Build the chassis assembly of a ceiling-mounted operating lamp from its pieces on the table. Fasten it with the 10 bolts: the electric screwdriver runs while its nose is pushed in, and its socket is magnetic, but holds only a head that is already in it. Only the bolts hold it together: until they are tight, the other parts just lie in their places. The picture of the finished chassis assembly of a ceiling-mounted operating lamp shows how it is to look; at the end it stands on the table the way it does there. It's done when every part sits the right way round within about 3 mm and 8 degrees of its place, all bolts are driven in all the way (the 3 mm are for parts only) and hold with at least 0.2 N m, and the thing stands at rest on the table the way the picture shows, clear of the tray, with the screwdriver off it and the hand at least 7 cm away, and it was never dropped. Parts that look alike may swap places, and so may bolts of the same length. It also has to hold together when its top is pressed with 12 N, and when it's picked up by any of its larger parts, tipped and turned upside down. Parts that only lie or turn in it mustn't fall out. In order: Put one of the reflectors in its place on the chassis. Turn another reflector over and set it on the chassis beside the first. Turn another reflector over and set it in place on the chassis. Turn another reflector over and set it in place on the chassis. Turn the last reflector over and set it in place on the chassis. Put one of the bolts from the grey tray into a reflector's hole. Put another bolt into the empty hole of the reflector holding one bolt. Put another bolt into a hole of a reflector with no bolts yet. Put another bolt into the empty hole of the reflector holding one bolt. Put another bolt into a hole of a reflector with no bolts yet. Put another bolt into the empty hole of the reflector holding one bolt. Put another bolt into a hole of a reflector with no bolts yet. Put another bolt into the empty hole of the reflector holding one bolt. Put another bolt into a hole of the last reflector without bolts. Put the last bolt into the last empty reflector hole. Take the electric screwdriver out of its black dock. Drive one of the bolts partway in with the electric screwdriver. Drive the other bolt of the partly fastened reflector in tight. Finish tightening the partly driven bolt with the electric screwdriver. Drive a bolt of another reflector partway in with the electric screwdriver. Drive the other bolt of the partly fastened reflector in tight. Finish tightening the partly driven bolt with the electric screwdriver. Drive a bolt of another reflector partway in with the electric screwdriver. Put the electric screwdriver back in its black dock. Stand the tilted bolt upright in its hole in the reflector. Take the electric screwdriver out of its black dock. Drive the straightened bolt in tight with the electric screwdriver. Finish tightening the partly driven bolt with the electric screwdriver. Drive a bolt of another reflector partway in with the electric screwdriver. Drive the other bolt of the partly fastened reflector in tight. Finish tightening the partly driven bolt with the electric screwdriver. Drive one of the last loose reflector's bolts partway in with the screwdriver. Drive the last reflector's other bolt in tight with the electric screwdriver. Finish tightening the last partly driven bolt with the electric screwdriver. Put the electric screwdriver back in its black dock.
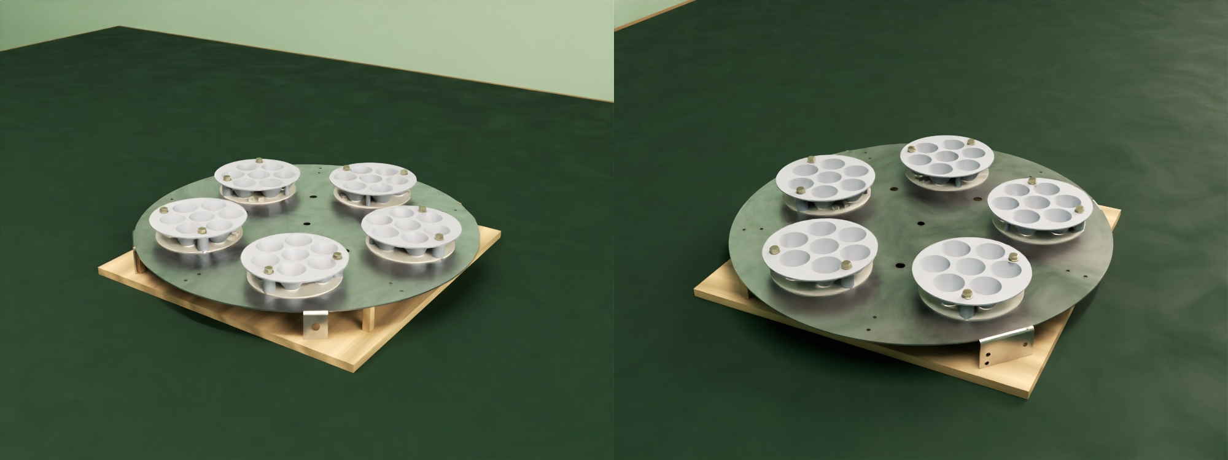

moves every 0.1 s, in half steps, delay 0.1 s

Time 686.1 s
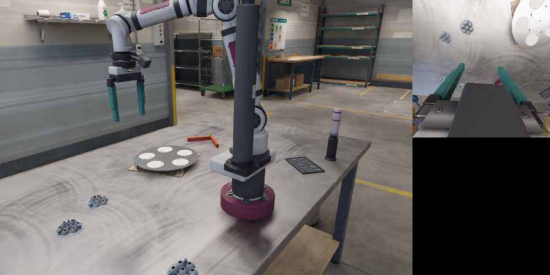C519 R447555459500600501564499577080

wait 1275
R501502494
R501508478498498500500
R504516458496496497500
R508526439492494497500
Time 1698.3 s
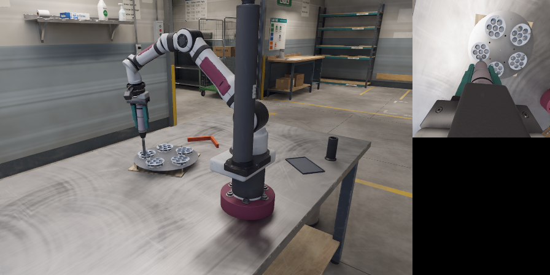C519 R438586533504599513597499475033

hold
hold
hold
hold
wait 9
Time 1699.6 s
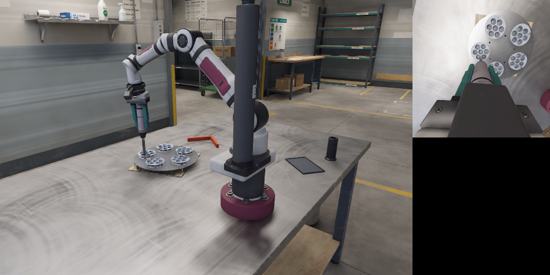C519 R438586533504599513597499474032

hold
hold
hold
hold
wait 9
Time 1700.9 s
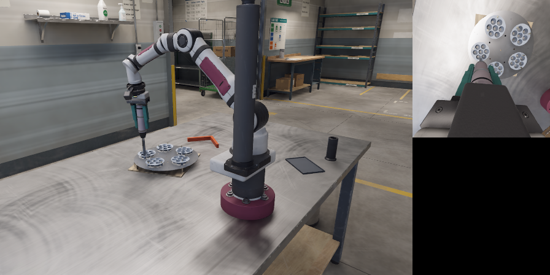C519 R438586533504599513597499474032

hold
hold
hold
hold
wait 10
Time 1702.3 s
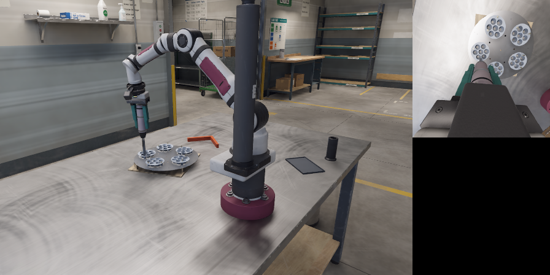C519 R438586533504599513597499474032

hold
hold
hold
hold
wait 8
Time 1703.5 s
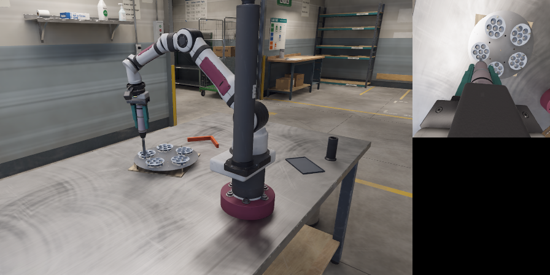C519 R438586533504599513597499474032

hold
hold
hold
hold
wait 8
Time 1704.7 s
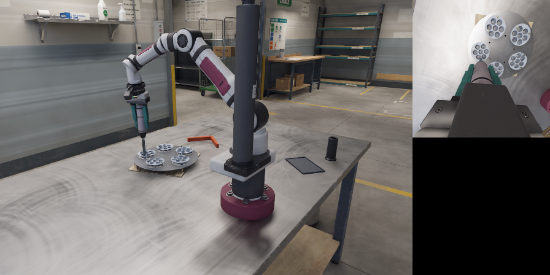C519 R438586533504599513597499474032

hold
hold
hold
hold
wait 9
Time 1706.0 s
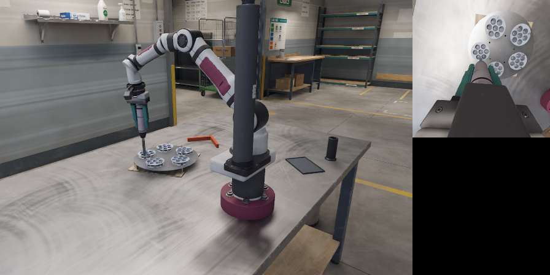C519 R438586533504599513597499474032

hold
hold
hold
hold
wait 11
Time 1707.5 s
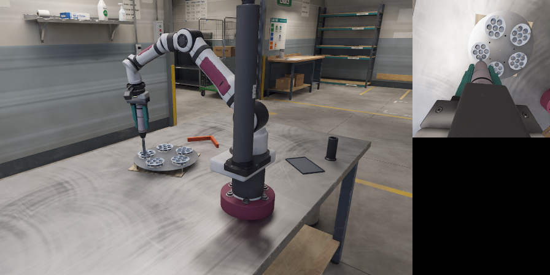C519 R438586533504599513597499474032

hold
hold
hold
hold
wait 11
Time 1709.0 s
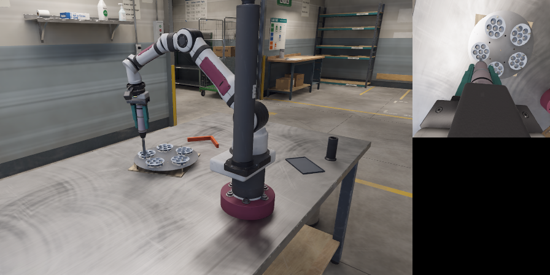C519 R438586533504599513597499474032

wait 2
R498504498502500498500
R495500493505500497500
R491500489509500493500
R488502486511500491500
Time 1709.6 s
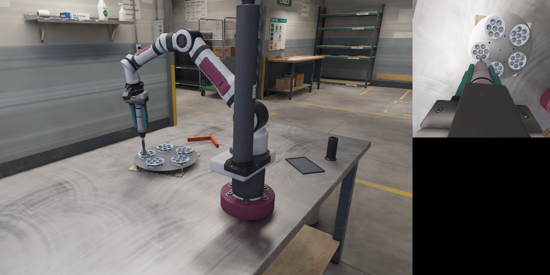C519 R437586532507598516597498474033

R488504484511500491500
R488506484511500491500
R488506486511500491500
R488506486509498491500
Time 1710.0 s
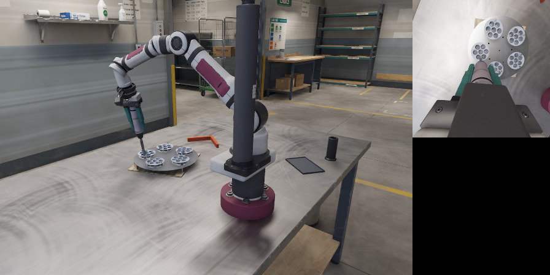C519 R435586529515595526596492473032

R488506486509498491500
R488508484511500491500
R488508484511500491500
R488508486509500491500
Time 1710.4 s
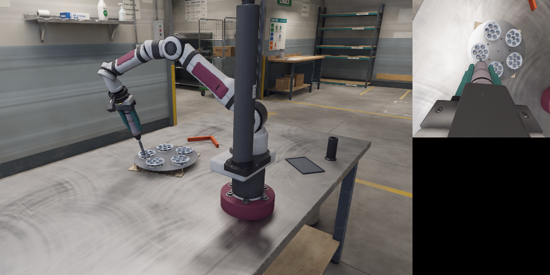C519 R432586526522591535595487473032

R491508489507500493500
R493506491507498495500
R497502495
R498498500500500500500
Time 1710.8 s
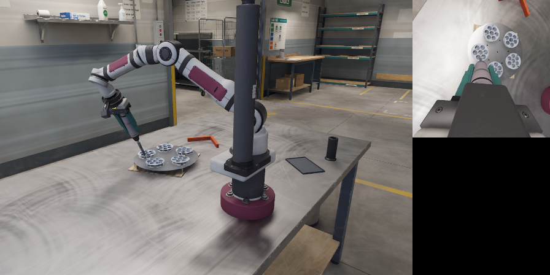C519 R431587524527587542595484472032

R500492500
R500486500
R500482500
R502484502498500502500
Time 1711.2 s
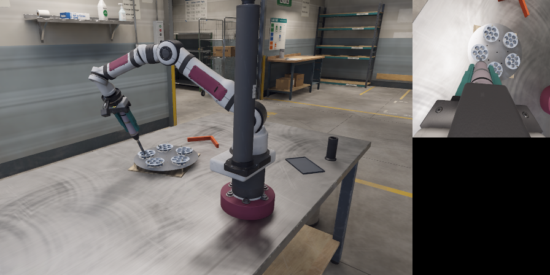C519 R431586524527587541595484472032

R508482515495500505500
R517482535491500507500
R529484554486500510500
R535486569484500514500
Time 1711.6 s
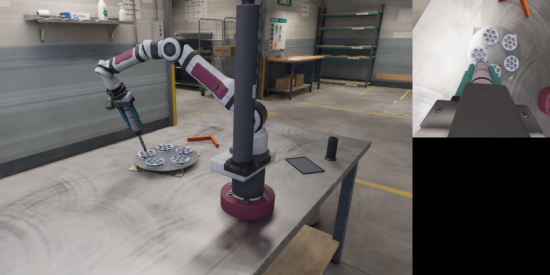C519 R433582529523590536595486473032

R540490576484500514500
R542492578484500514500
R542496578484500516500
R542496578484500516500
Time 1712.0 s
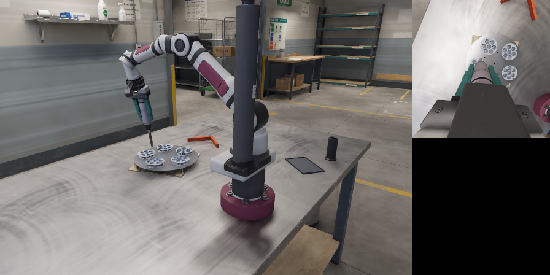C519 R442581545513596523596493474032

R535496567486500512500
R526498548491500509500
R515500526495500505500
R505498511
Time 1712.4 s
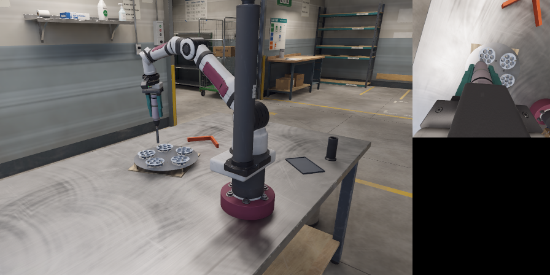C519 R448581558504599513597499475032

hold
hold
hold
hold
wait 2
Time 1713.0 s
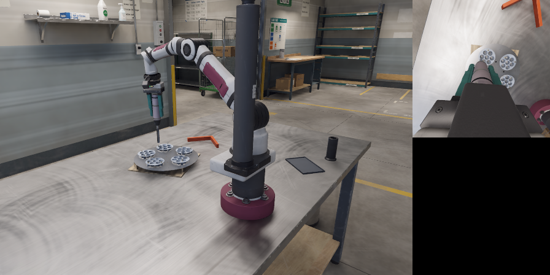C519 R448581559504599513597500475032

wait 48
R500498500500504500500
R502498498500516500500
R502500498500528500500
R500500498500532500500
R500498498500532500500
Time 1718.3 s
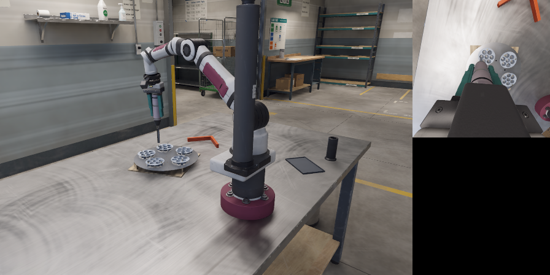C519 R449581558505599513593500464032

R502496498500532500500
R502498498500532500500
R502500500500532498500
R500498500500528498500
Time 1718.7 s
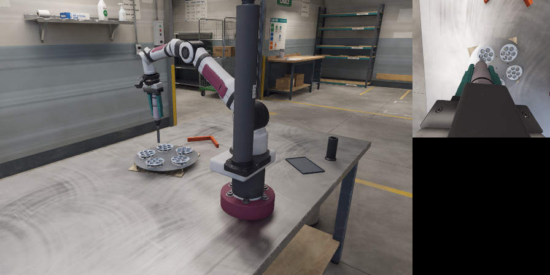C519 R449581558508599511582500443032

R500498498500516500500
hold
hold
hold
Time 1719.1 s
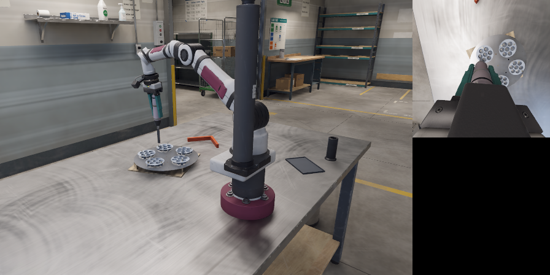C519 R449581558510599510573499432032

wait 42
R500498500500502500500
R500498500500512500500
R500498500500524500500
R500498498500530500500
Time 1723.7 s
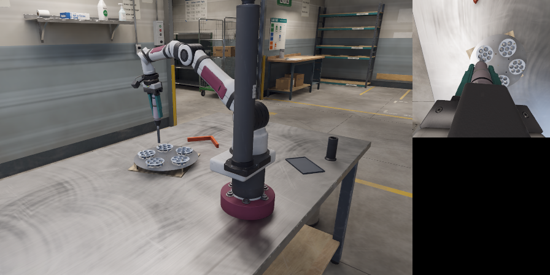C519 R449581558511599509571499430032

R500498498502532500500
R502498498502532500500
R502498500500532502500
R500498500500522502500
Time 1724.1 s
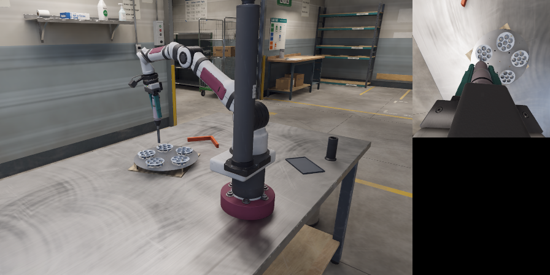C519 R449581558512599508553500415032

R500498500500508500500
hold
hold
hold
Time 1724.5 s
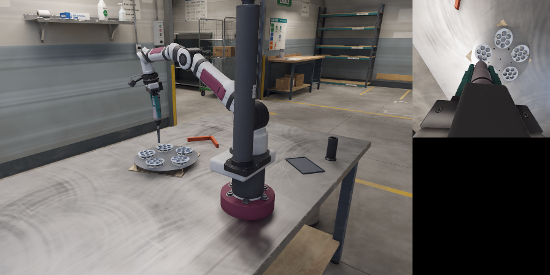C519 R450581558513599506544500410032

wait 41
R498500498
R495504495
R495506495
R496506497
R500506498
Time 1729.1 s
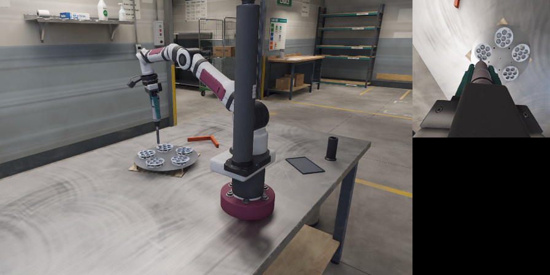C519 R449582557513599506544500410032

R500506500
R500504500
hold
hold
